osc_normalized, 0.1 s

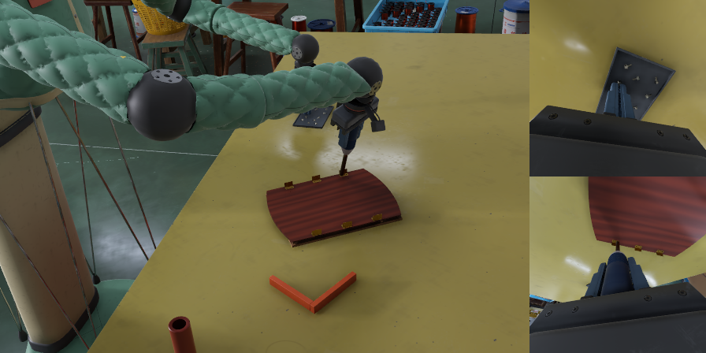R 816 112 924, -20 33 -92, -56 -81 -17, 36. L 608 536 776, -1 -1 -100, 100 6 -1, 2. Camera 1040 -1172 1655, -28 80 -54, 96 28 -9

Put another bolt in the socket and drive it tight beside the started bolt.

[0.000, 0.000, 0.000, 0.000, 0.000, 0.000, 1.00, 0.000, 0.000, 0.000, 0.000, 0.000, 0.000, 0.99]
